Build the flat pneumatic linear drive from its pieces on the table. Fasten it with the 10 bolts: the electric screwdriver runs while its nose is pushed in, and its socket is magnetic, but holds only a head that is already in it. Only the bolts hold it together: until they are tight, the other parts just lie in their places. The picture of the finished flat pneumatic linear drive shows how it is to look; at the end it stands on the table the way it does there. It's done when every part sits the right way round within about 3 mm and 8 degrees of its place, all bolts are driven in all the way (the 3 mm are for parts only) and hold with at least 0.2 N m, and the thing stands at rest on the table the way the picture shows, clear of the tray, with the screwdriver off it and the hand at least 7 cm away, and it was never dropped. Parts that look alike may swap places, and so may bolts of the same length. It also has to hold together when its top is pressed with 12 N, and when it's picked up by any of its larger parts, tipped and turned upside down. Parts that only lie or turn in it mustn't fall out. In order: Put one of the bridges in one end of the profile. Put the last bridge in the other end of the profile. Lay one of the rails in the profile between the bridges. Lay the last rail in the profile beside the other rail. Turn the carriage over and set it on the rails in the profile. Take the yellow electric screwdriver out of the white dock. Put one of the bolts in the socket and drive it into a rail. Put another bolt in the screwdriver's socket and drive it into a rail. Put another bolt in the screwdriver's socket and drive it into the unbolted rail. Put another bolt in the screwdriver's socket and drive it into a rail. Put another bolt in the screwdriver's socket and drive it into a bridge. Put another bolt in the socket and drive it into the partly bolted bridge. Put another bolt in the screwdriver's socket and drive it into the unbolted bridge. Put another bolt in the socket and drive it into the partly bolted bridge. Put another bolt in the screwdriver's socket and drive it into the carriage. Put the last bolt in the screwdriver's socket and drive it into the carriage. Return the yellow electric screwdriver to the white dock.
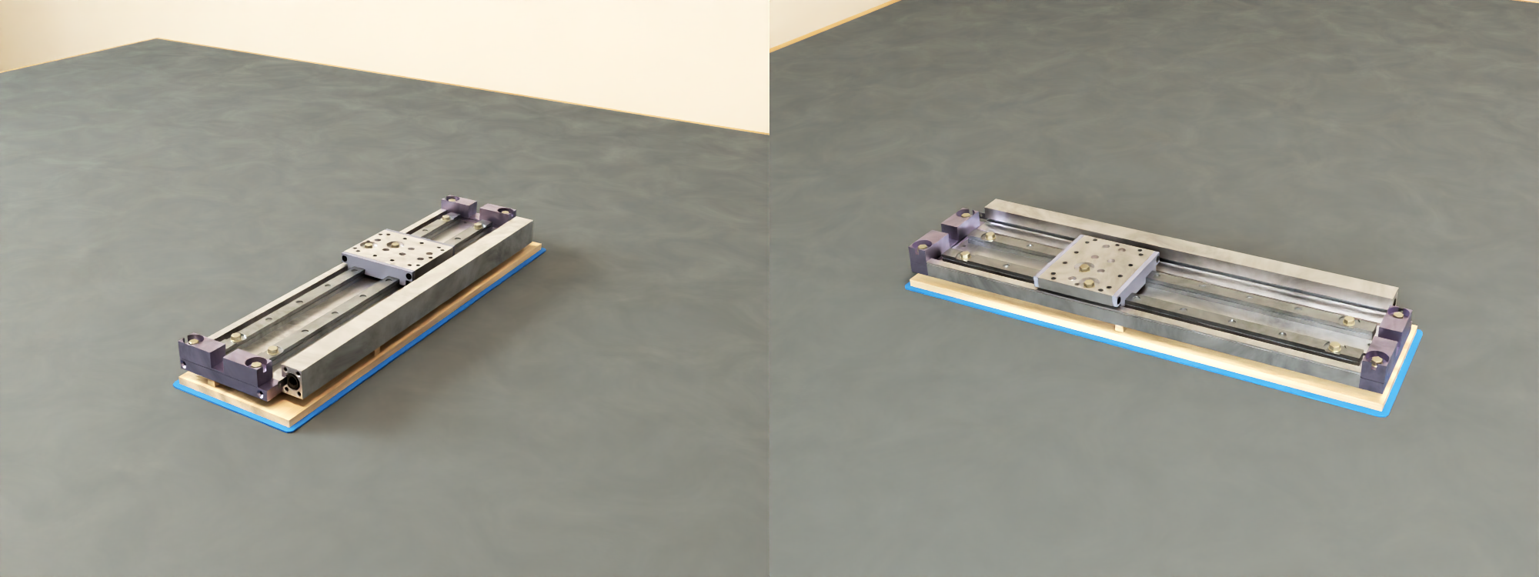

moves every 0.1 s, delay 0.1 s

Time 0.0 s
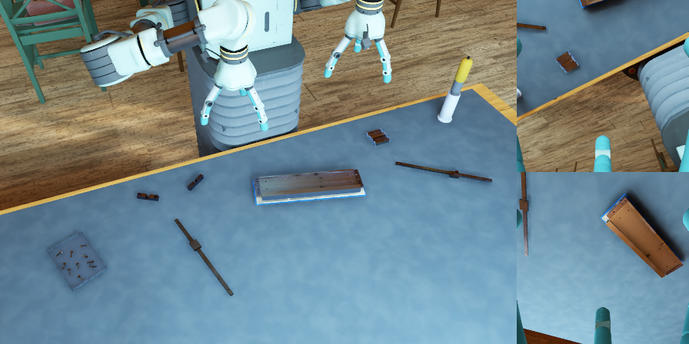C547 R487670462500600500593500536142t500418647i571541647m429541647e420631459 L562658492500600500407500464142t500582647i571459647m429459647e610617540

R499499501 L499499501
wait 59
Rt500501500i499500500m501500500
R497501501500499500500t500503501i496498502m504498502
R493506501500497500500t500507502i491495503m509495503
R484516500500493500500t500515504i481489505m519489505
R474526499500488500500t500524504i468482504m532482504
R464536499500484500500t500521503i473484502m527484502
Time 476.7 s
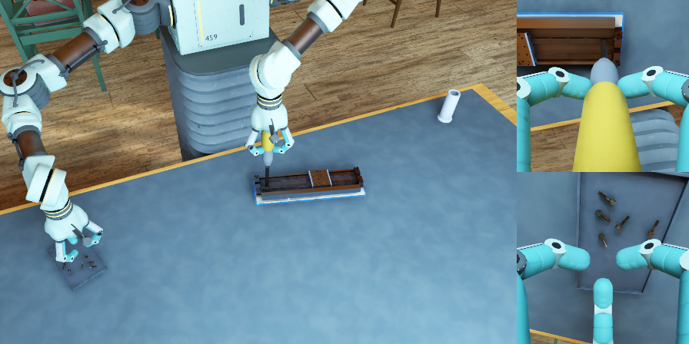C547 R388736410500600500405500470026t500479632i518511633m482511632e360661473 L506703464500600498419498441024t500523632i516491632m484491632e554605502

hold
L501500501
L501503502
L501505502
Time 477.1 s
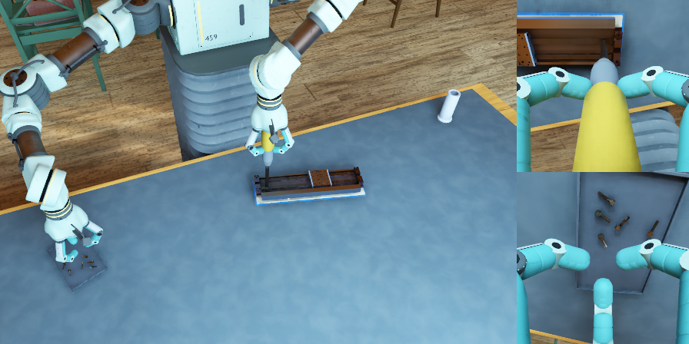C547 R388736410500600500405500470026t500479632i518511633m482511632e360661473 L506703464500600498419498441024t500523632i516491632m484491632e554605502

L500506502m517510487
hold
L500503501m517510486
L501502501
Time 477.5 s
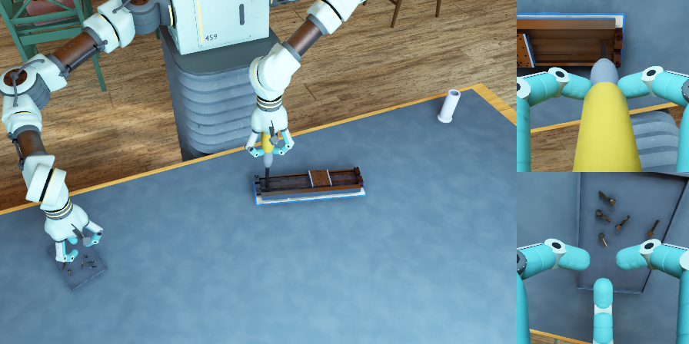C547 R388736410500600500405500470026t500479632i518511633m482511632e360661473 L506704464500600498419498441024t500522632i516491632m484491632e553606502

L501503501
hold
hold
hold
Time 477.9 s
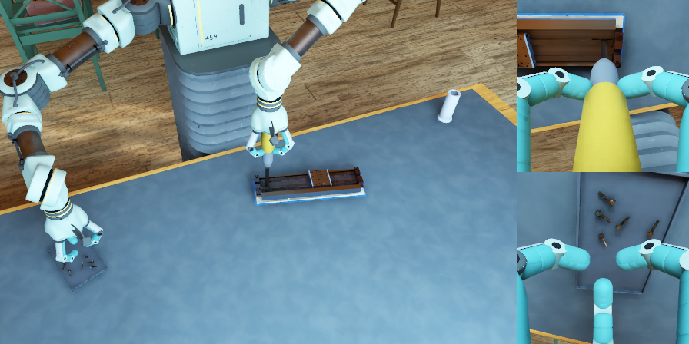C547 R388736410500600500405500470026t500479632i518511633m482511632e360661473 L506704464500600498419498441024t500522632i516491632m484491632e553606502

L500503502
hold
hold
hold
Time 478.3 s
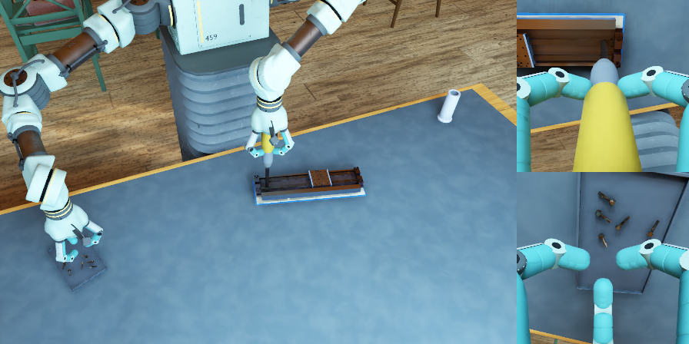C547 R388736410500600500405500470026t500479632i518511633m482511632e360661473 L506704464500600498419498441024t500522632i516491632m484492632e553606502

Rt500501500 L501503501e509516496
R500502501i499499500m501499500
R500507501t500503500i498498500m502499500 L501504501500500501500i481513483
R501514501t500502500i497498499m502498499
